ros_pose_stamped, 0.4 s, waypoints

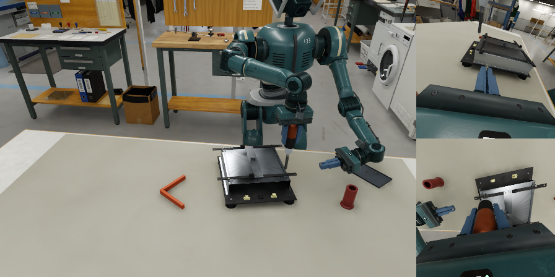R 595 -156 262, 1 0 -100, 0 -100 0, 34. L 555 13 102, 0 -98 -21, -100 0 0, 2. Base. Camera 1438 -528 822, -84 9 -53, 11 99 -2
right_pose: {position: {x: 0.5951, y: -0.1556, z: 0.2619}, orientation: {x: 1.000, y: 0.001, z: 0.003, w: 0.002}}
right_gripper: {position: 0.0344}
left_pose: {position: {x: 0.5551, y: 0.0129, z: 0.1022}, orientation: {x: 0.548, y: -0.551, z: 0.445, w: 0.446}}
left_gripper: {position: 0.0018}
base: {forward: 0.0000, left: 0.0000, turn_left: 0.000}

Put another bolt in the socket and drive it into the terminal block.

right_pose: {position: {x: 0.5663, y: -0.0583, z: 0.2682}, orientation: {x: 1.000, y: 0.001, z: 0.002, w: 0.000}}
right_gripper: {position: 0.0000}
left_pose: {position: {x: 0.5550, y: 0.0127, z: 0.1025}, orientation: {x: 0.548, y: -0.550, z: 0.445, w: 0.446}}
left_gripper: {position: 0.0004}
